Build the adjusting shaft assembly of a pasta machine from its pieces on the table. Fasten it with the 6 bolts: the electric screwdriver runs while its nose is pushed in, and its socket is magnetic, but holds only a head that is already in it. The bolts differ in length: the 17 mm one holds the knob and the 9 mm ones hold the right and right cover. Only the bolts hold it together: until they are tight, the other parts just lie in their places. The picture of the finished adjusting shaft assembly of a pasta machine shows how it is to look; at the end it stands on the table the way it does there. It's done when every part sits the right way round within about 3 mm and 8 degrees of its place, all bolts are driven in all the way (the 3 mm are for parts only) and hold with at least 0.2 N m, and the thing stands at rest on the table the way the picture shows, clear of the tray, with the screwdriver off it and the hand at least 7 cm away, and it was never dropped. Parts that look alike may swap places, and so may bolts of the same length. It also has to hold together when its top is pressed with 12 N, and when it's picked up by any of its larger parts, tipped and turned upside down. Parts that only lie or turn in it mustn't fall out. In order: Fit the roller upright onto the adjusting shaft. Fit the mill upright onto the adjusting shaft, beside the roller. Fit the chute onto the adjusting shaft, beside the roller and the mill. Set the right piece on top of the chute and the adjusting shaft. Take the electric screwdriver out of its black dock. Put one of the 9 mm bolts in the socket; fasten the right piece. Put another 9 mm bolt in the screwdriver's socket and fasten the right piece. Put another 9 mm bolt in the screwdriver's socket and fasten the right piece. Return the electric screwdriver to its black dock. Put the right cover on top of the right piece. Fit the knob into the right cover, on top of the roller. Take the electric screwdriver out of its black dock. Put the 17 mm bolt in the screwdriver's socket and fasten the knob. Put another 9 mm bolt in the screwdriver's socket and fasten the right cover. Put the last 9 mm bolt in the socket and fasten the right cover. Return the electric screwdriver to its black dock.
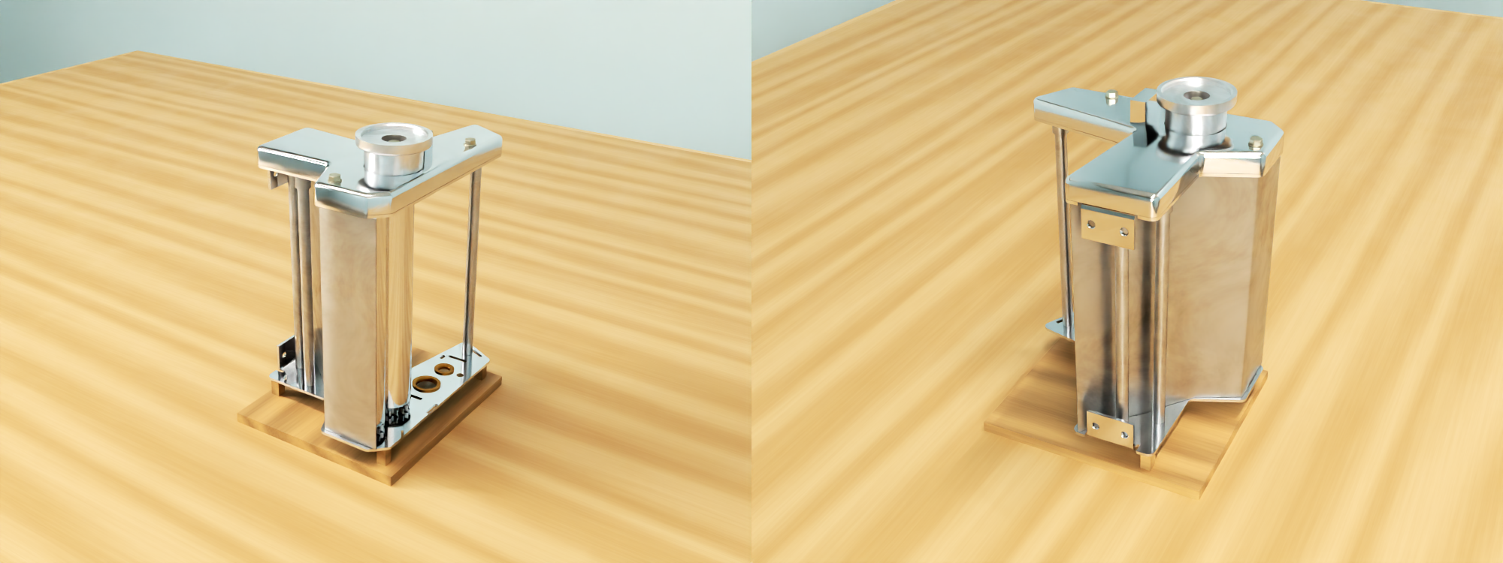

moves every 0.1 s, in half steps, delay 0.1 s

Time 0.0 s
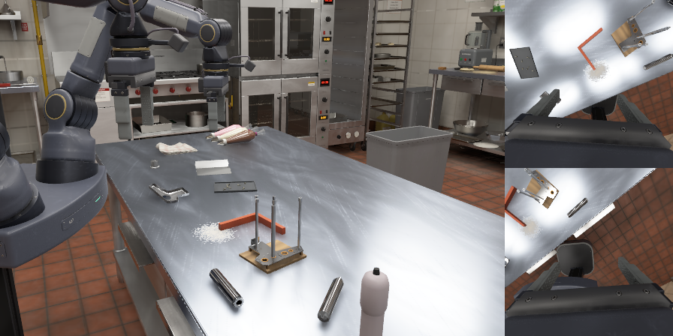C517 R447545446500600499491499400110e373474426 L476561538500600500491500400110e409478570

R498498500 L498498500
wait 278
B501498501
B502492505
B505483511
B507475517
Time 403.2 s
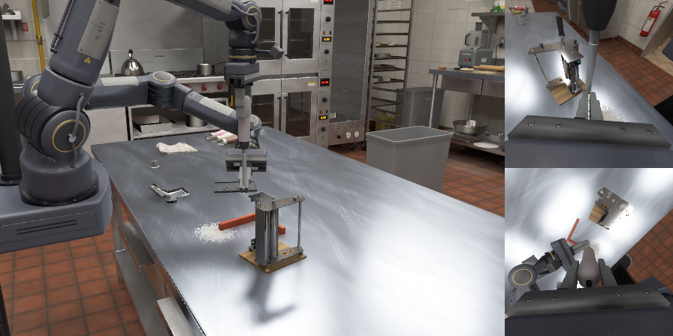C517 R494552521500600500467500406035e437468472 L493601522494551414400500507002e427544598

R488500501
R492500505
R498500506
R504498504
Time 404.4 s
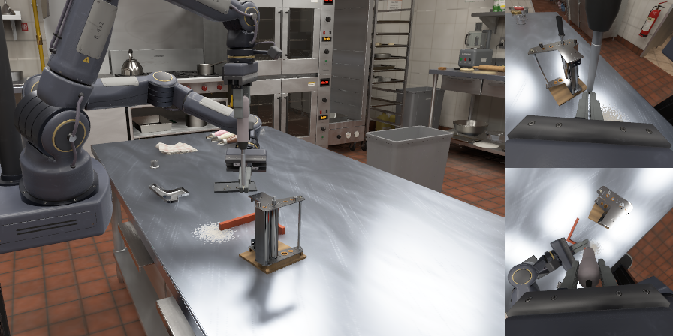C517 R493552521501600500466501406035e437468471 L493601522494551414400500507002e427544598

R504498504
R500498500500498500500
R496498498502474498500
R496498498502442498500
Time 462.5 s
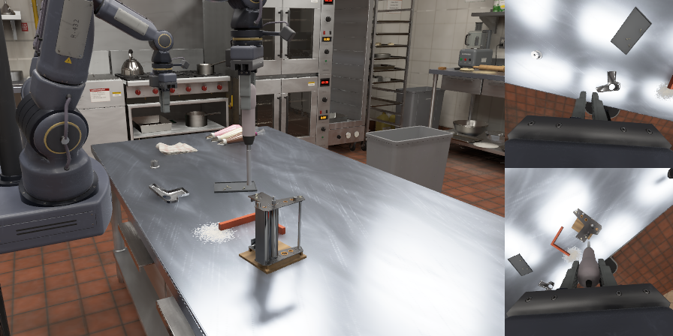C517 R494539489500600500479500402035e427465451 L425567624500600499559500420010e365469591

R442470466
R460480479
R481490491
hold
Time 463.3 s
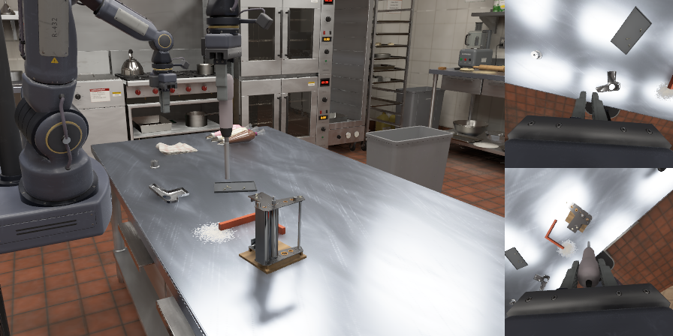C517 R485535485500600500479500402035e419465444 L425567624500600500559500420010e365469591

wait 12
B500495500
B499486500
B498476500
B497467500
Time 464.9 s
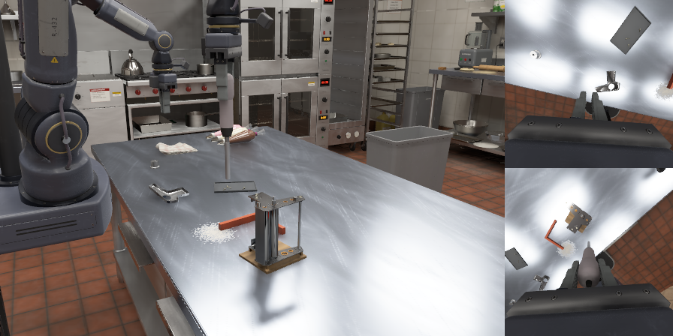C517 R486535483500600500479500402035e420465442 L425568623500600499559499420010e366469589

B497459500
B496450500
B496444500
B495437500
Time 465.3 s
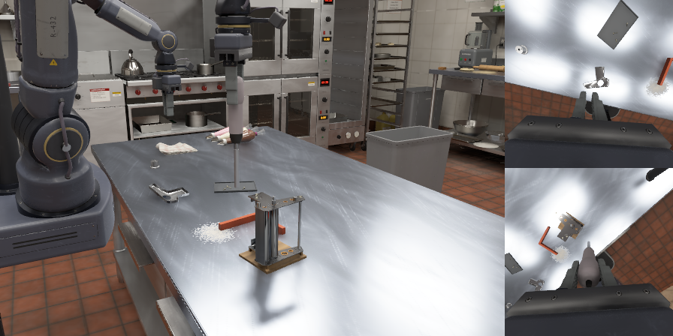C517 R492535468500600500478500402035e426465427 L432567607500600499559499420010e372469574

B495434500
B494430500
B494427500
B494427500
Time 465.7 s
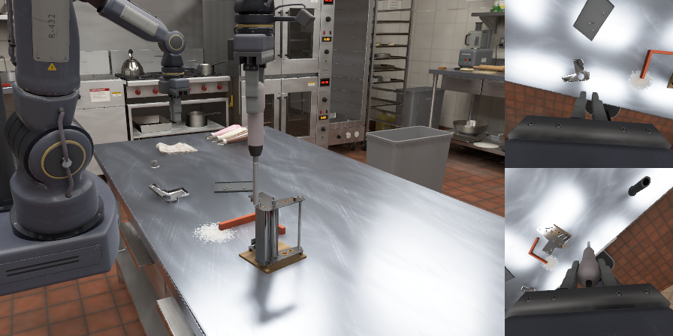C517 R504535439500600500479500402035e439465395 L443567579500600499559500420010e385469542

B494426500
B494429500
B494430500
B495437500
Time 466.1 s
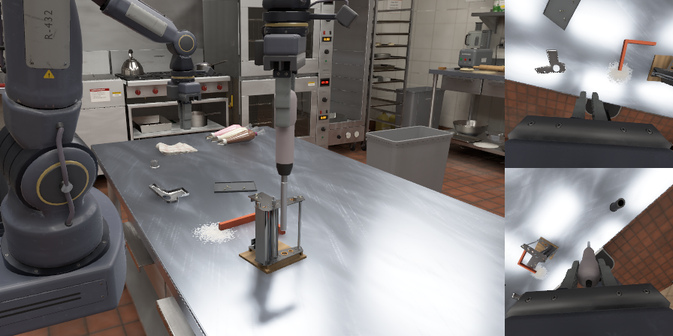C517 R514535415500600500479500402035e447465373 L453567554500600499559500420010e394469521

B496441500
B496448500
B496455499
B497464499
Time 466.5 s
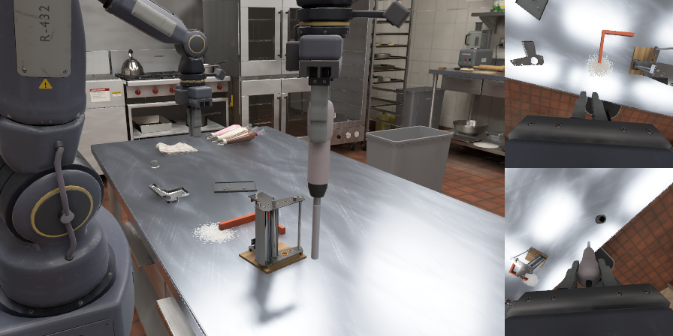C517 R523536391500600500479500402035e457465351 L463567531500600500559500420010e403469498

B498472500
B499483500
R496496504 B499492500
hold
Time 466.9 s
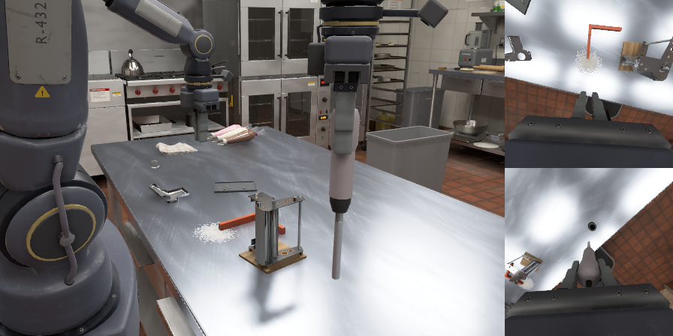C517 R528536380500600500478500402035e461465339 L467567519500600500559500419010e408469487

hold
hold
hold
hold
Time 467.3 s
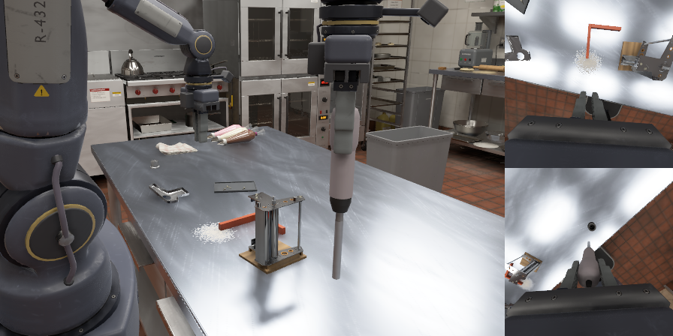C517 R527535380500600500478500402035e461465339 L467567520500600500559500420010e408469487

hold
hold
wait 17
R498498498
R508514493
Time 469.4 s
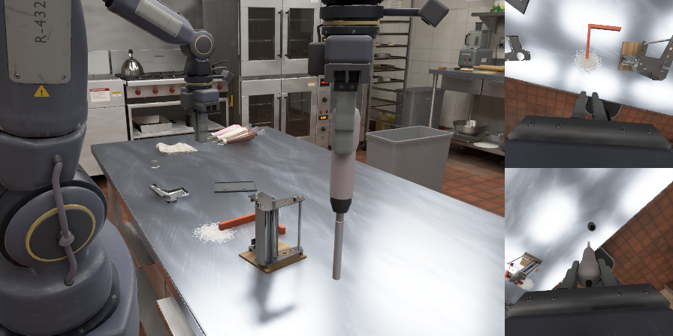C517 R527536380500600500478500402035e461465339 L467567520500600500559500419010e408469487

R519534485
R532556476
R540568471
R538568471
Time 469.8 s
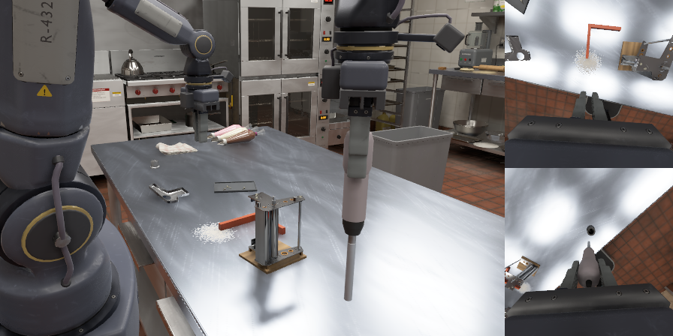C517 R532544377500600500478500402035e464465341 L467567520500600500559500419010e408469487

R532560476
R519546485
R507534491
R500518496
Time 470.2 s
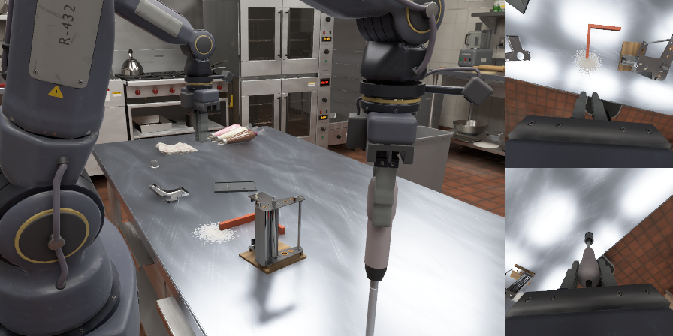C517 R538556373500600500479500402035e471466345 L467567520500600500559500419010e408469487

R498506498
R498498500
hold
hold
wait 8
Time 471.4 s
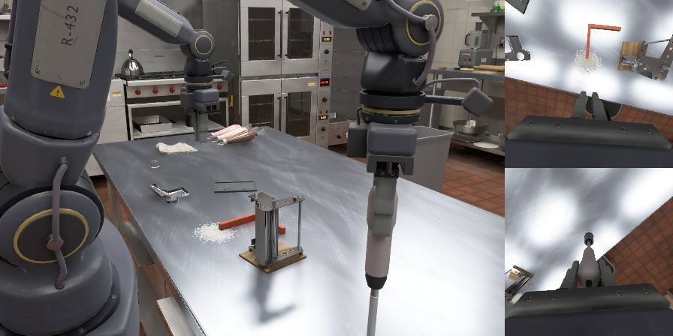C517 R538558373500600500479500402035e472466346 L467567520500600500559500419010e408469487

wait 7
R498502498
R498508498
R496518498
R496524498
R498544498
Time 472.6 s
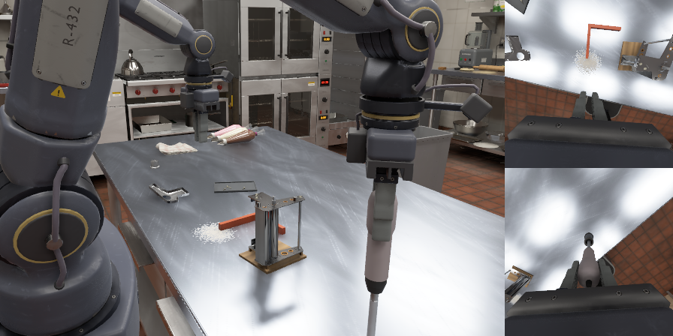C517 R538560373500600500479500402035e473467346 L467567520500600500559500419010e408469487

R498566500
R498578500
R496578500
R496562498
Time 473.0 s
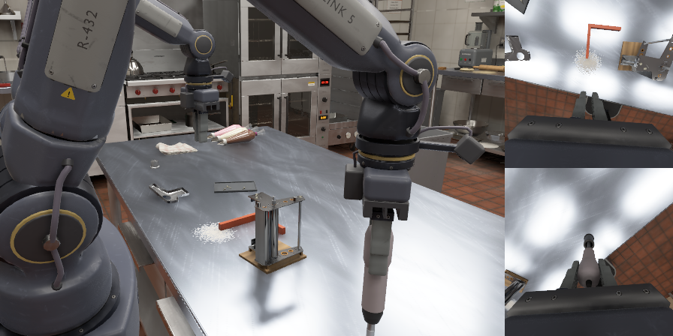C517 R538573373500600500479500402035e479469349 L467567520500600500559500419010e408469487

R498546498
R500530498
R500520500
R498512500
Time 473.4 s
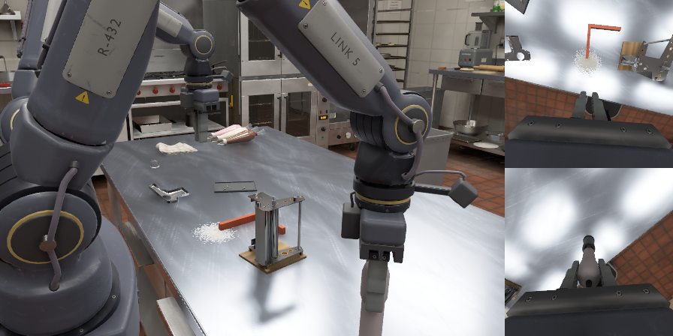C517 R538584373500600500479500402035e485472352 L467567520500600500559500419010e408469487

R498508500
R498504498
R498502498
hold
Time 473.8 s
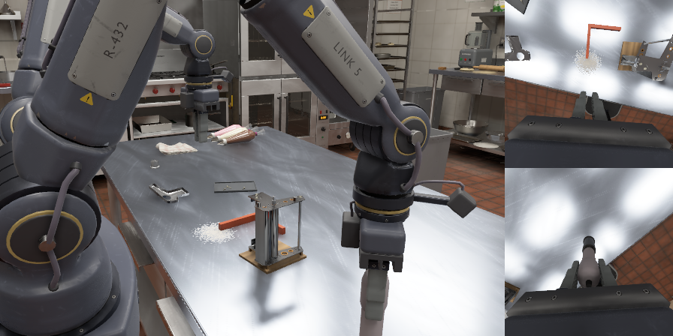C517 R538587373500600500479500402035e486472353 L467567520500600500559500419010e408469487

hold
hold
hold
hold
R498498500500500500515
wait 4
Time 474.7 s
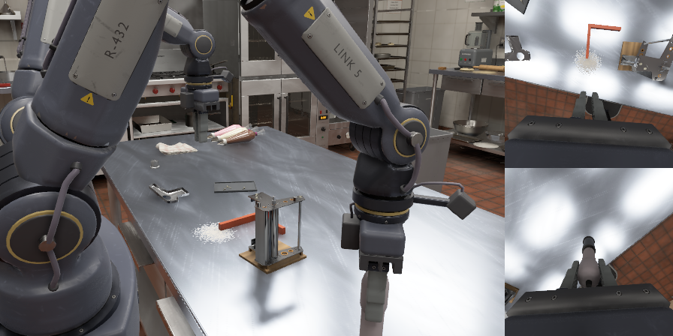C517 R538587373500600500479500402046e486473353 L467567520500600500559500419010e408469487

hold
R498500498
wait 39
R498496498 L496500502500498500540
R498474500 L485512521500490500500
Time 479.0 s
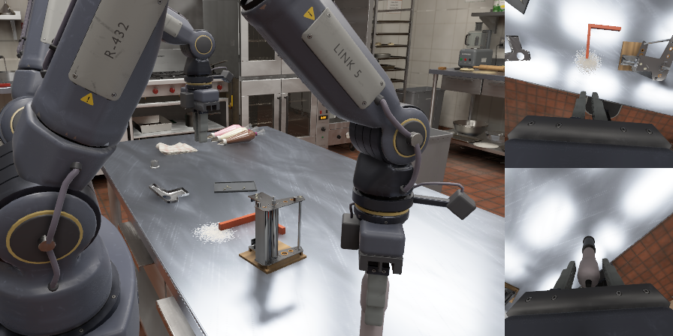C517 R538587373500600500479500402050e486473353 L467567520500600500559500419010e408469487

R498448500 L471528542502480502500
R498428500 L458542561502470504500
R498426500500498500500 L456544565502466504500
R498442500500488500500 L458542565502462504500
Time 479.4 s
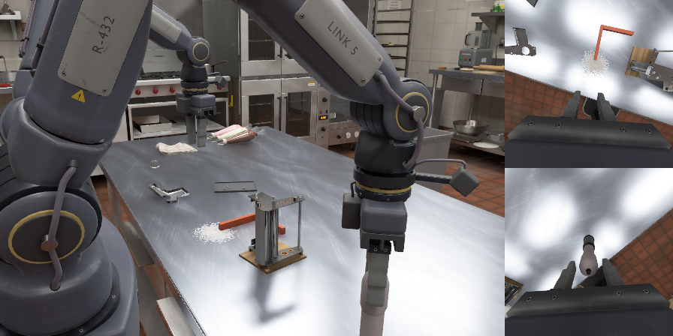C517 R538578373500600500479500402050e481470351 L462572527499600500569501428039e410471489

R498462500500474500500 L460540561504460504500
R498480500500468502500 L462536557504462504500
R500484498500466500500 L462536555504462504500
R500484498502464500500 L465534552504462504500
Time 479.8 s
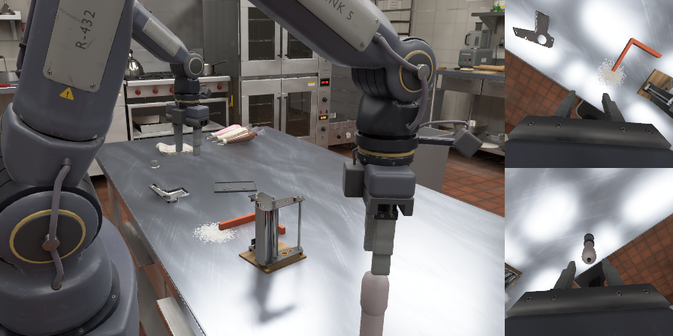C517 R538569373500600500496500400050e477468347 L453582542495600501588505452050e415476496

R500486498500464500500 L467532550506462504500
R506492496500466500500 L467532548506462502500
R508498495500468500500 L467532546504462502500
R506500496500478500500 L467534548506460504500
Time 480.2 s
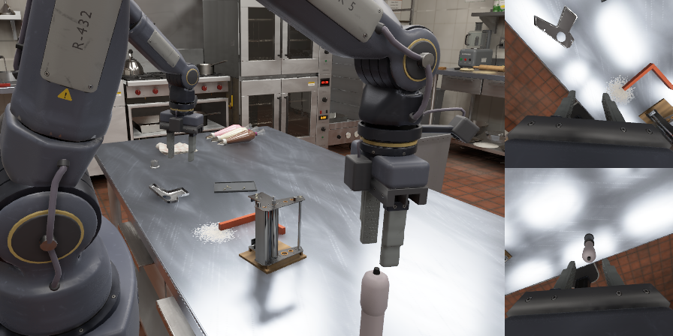C517 R539567373500600500518500402050e476468347 L448588551493600503596508475050e418479500

R502500498500490500500 L467532550506460504500
L467530548506462502500
L465530548506462502500
L467532550508462501500
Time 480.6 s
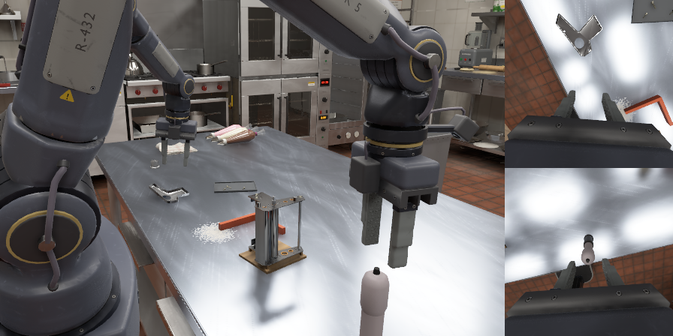C517 R540567372500600500529500404050e477469346 L441595562490599504599510503050e422486506

L467534552508462503500
L467534550508462503500
L467534550508462501500
L465534550508462501500
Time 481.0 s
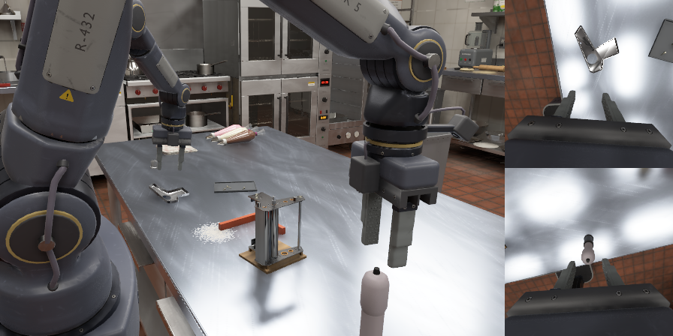C517 R540567372500600500528500404050e477468346 L435602572486599505595512530050e425494512

L463536553508462501500
L462540557508462501500
L458542561510462501500
L460546561510464501500
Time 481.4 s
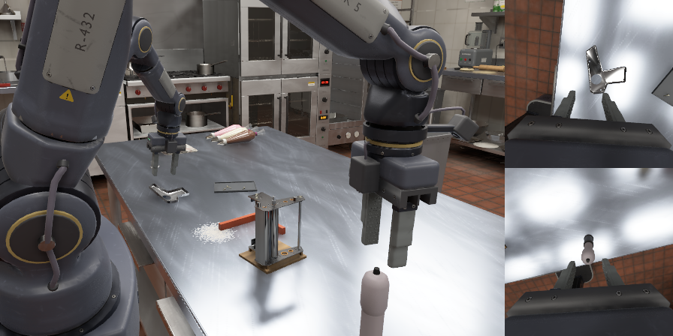C517 R540567372500600500528500404050e477468346 L427611585483598506581510558050e427509521

L462548557508468501500
L467550542506476500500
L476550526504486500500
L487532509
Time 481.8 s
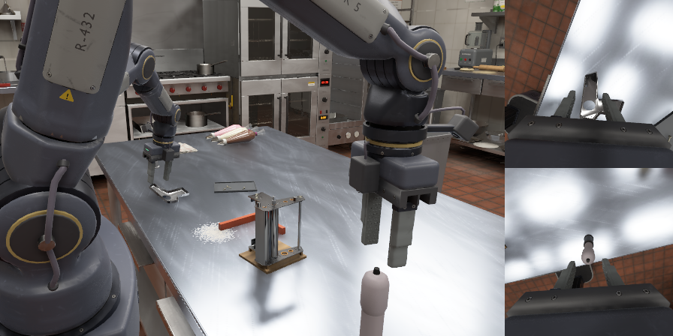C517 R540567372500600500528500404050e477468346 L420621595481598507568508573050e425520526

L496512502502498500500
hold
hold
hold
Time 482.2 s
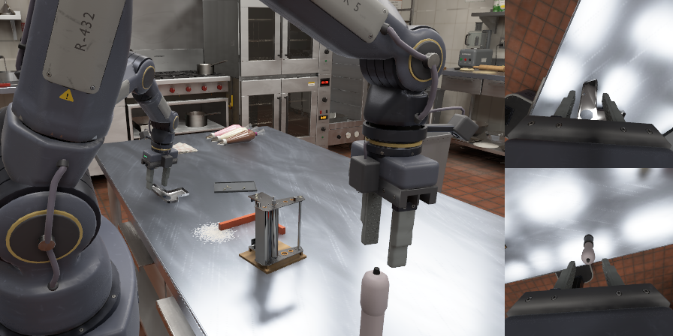C517 R540567372500600500528500404050e477468346 L419625597481598508565507575050e425525527

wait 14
L498502498
L496512500
L494518500
L494518500
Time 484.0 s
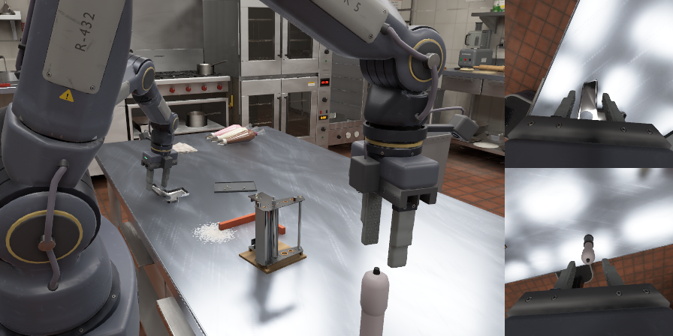C517 R540567372500600500528500404050e477468346 L419627597481598508566507575050e425525528

L496512500502502500500
hold
hold
hold
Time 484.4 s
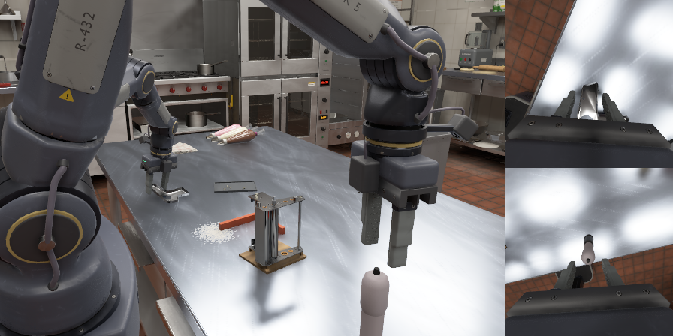C517 R540567372500600500528500404050e477468346 L418629598481598508566507575050e424528528

L498498498500500500460
L498498498500500500460
L498498498500500500460
hold
L500498498500500498460
L500498498500500498490
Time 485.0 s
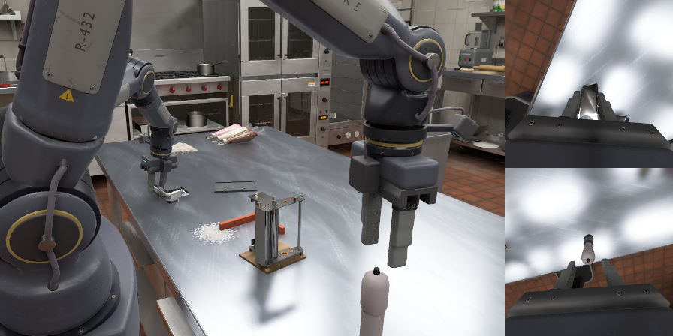C517 R540567372500600500528500404050e477468346 L418629598481598508566507575033e424528528

L500498500500500500490
L500496500500500500490
hold
hold
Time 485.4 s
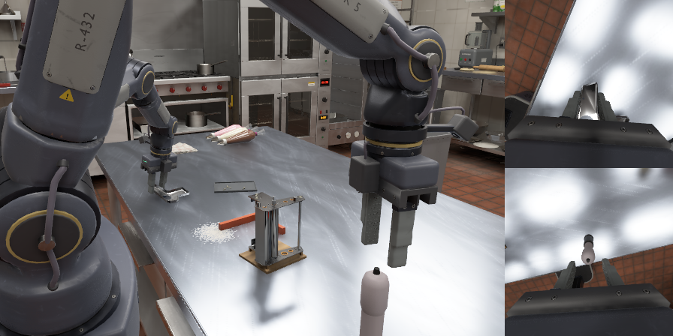C517 R540567372500600500528500404050e477468346 L418629598481598508566507575033e424528528

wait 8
L500490496
L500468496
R498498498 L503448490498500498500
L514442471492498495500
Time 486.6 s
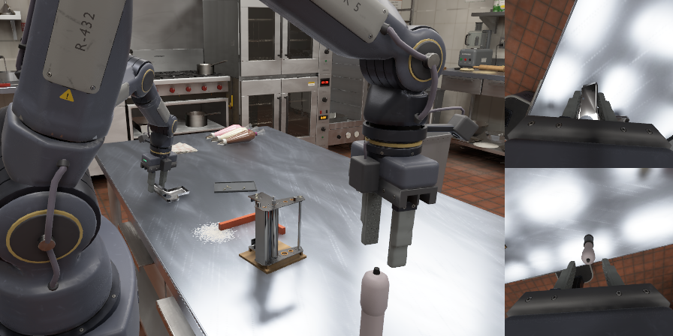C517 R540567373500600500528500404050e477468346 L418627598481598508566506575033e424526528

L527448448485498491500
L539452429479496489500
L548456415475496486500
L554456404471496484500
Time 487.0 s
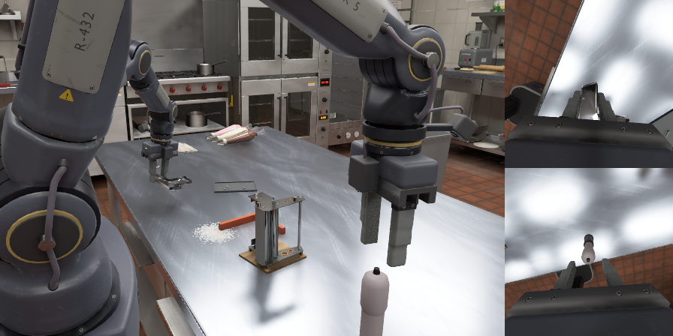C517 R539567373500600500528500404050e477468346 L423616589486599499566510575033e424515524

L554458402469496482500
L556460402469494482500
L556460402467494482500
L556458402465496480500
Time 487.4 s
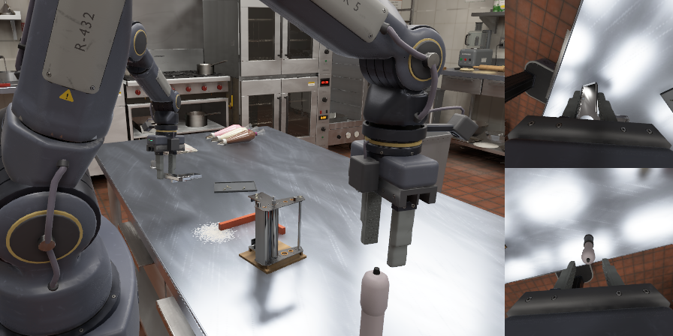C517 R539567373500600500528500404050e477468346 L434608569498598479565517574033e423504520

L554460404465496480500
L550460406465494480500
L548460411465494482500
L548458413465496480500
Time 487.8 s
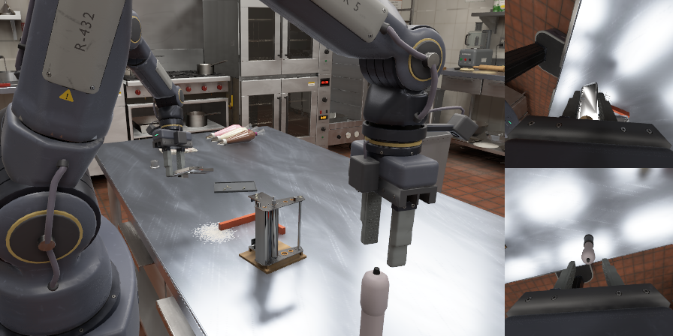C517 R539567372500600500528500404050e477468346 L445600550511589457565526571033e420499517

R497498508504500502510 L548460415465496480500
R488492535510502505500 L546460415465496482500
R480484563517506509500 L546460415465494482500
R474478584525508512500 L546460417465496482500
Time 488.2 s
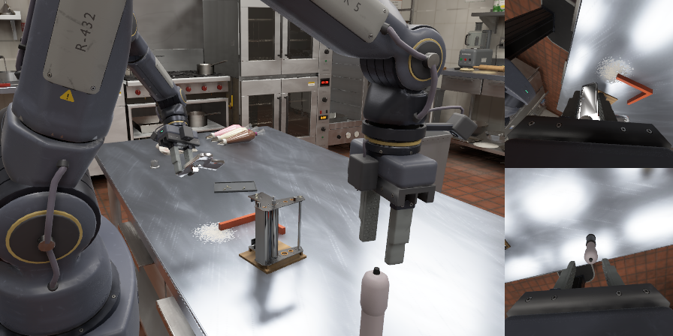C517 R539566375498600503528504404052e477469347 L455592533523574437567535566033e419496516

R472476590529508516500 L547460419465496482500
R474474588533508518500 L547458419463496482500
R478474584533508518500 L545458419463496482500
R477476578531508520500 L545458419465496482500
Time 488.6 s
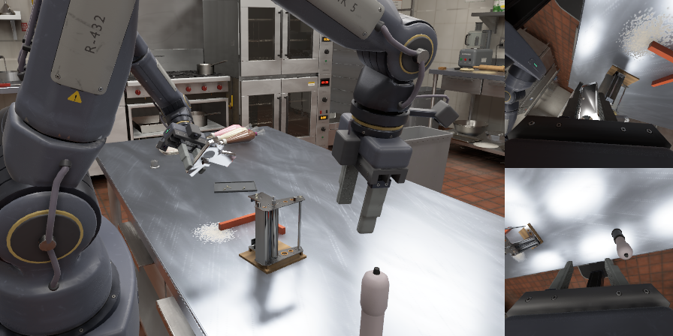C517 R534562393489597522521524405060e478469348 L464584516533553422570542558033e418496516

R477478578531508520500 L546456417465496482500
R477478574531508520500 L547456419465496482500
R477478574531508520500 L546454417465498482500
R477476572529508520500 L546454417465498482500
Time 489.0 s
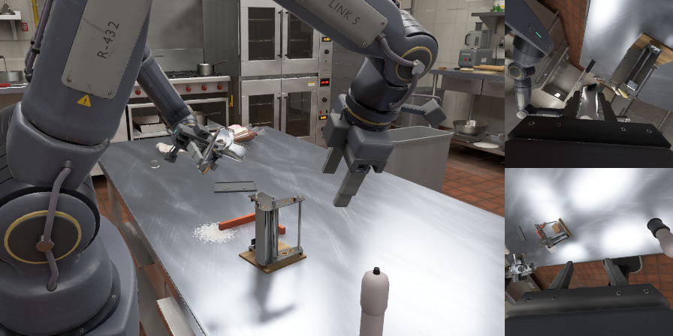C517 R530557410478587544511547412060e482471349 L474576499540527412574547548033e419497516

R479476572529506520500 L548452413465498482500
R477474572531506520500 L550452410465496484500
R479474572529506520500 L548452413467498484500
R475474574530506522500 L548450411469498484500
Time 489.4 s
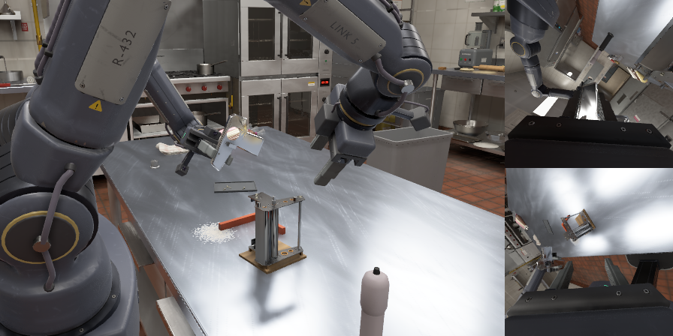C517 R525552427468570564497567426060e487473350 L485565479543497410579550536033e424500517

R475474578530506522500 L546452413471498486500
R473472582530506524500 L546454411473498488500
R475474582528506522500 L541460421475500490500
R474476586527504520500 L536466433481500491500
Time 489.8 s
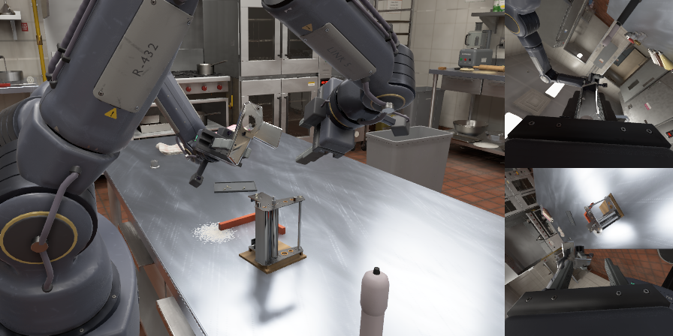C517 R521548441462553576485578439060e492476352 L494557464543477413583548528033e429503517

R471484582523502516500 L525476452487500493500
R471496568515502511500 L512486477
R475504546506502506500
R485504521
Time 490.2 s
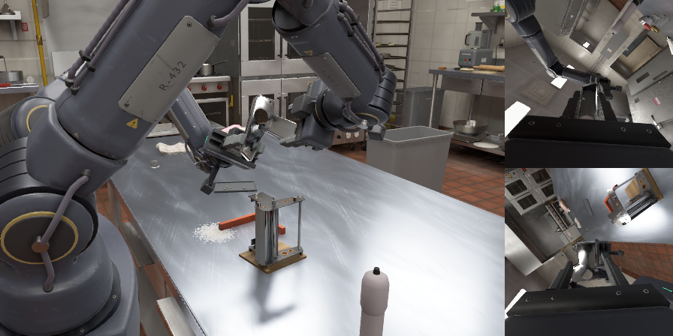C517 R516545458458536584474583452060e498481357 L500552453541466416585547522033e434507516

hold
hold
hold
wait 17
R494500506
